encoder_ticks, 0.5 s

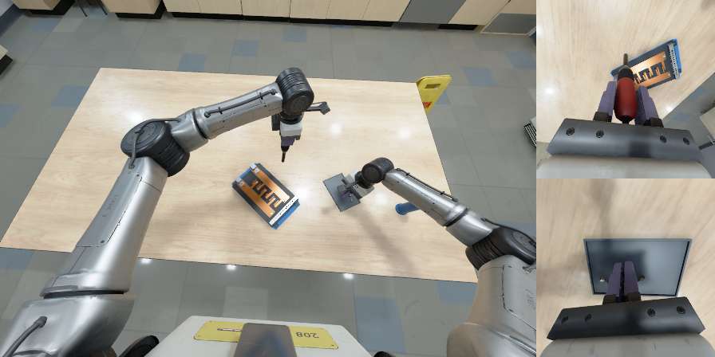R joints 48 54 -76 93 83 -70 -93, 444 -304 27, -18 25 -95, 80 60 0, 3. L joints 76 8 -77 81 75 -99 -11, 544 -37 257, 0 0 -100, -99 -15 0, 30. Torso joints 371. Base. Camera 216 3 734, 36 2 -93, 5 -100 0
2594,2665,1182,3106,2994,1246,994,3,2918,2139,1177,2969,2898,920,1923,30,371,0,0,2048

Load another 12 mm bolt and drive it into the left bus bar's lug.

2616,2620,1153,3235,2733,1269,1150,0,2919,2139,1177,2968,2899,919,1923,0,371,0,0,2048
